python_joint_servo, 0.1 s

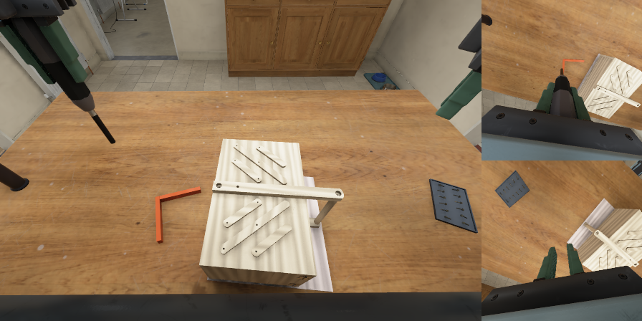R joints 124 60 -68 105 102 -116 4, 453 -336 354, 0 0 -100, -71 71 0, 21. L joints 144 47 -88 97 -67 109 61, 470 255 402, -1 0 -100, 10 -99 0, 29. Torso joints 411. Base. Camera 188 1 550, 62 0 -78, -1 -100 0
right.servo_j([2.169, 1.039, -1.194, 1.833, 1.786, -2.023, 0.074])
right.gripper.move(0.021)
left.servo_j([2.512, 0.813, -1.536, 1.701, -1.173, 1.905, 1.063])
left.gripper.move(0.029)
torso.move(0.411)
base.move(0.000, 0.000, 0.000)

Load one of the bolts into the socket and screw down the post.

right.servo_j([2.168, 1.040, -1.194, 1.832, 1.786, -2.022, 0.072])
left.servo_j([2.513, 0.811, -1.536, 1.698, -1.173, 1.906, 1.062])
left.gripper.move(0.000)
base.move(-0.015, -0.031, 0.002)
